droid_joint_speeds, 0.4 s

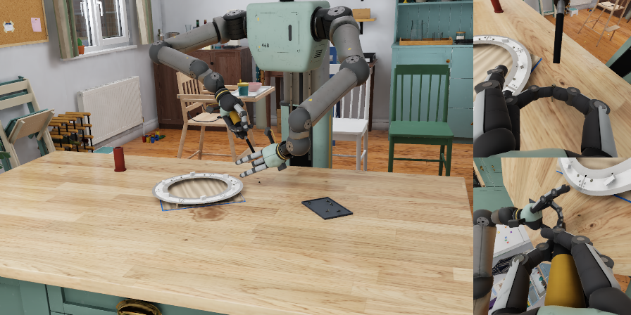R joints 71 41 -95 118 -27 -17 -103, 478 62 187, 25 74 -63, -22 -59 -78, 21, tips 0 -1 143, 23 -8 141, 0 37 147, -23 -8 141. L joints 63 36 -89 56 -68 51 87, 509 141 75, -30 -82 -48, -94 34 1, 0, tips 0 9 128, 23 -77 146, 0 -5 130, -23 -78 145. Torso joints 770. Base. Camera 1987 1095 622, -78 -56 -28, -57 82 -4

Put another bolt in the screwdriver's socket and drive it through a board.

[0.00, 0.00, 0.00, 0.00, 0.00, 0.00, 0.00, 0.95, 0.000, 0.000, 0.000, 0.000, 0.003, -0.001, 0.000, 0.000, 0.000, 0.000, -0.003, 0.001, -0.01, 0.01, 0.02, 0.03, 0.01, -0.01, 0.00, 1.00, 0.000, 0.000, 0.000, 0.000, 0.000, 0.000, 0.000, 0.000, 0.000, 0.000, 0.000, 0.000, 0.000, 0.000, 0.000, 0.000]
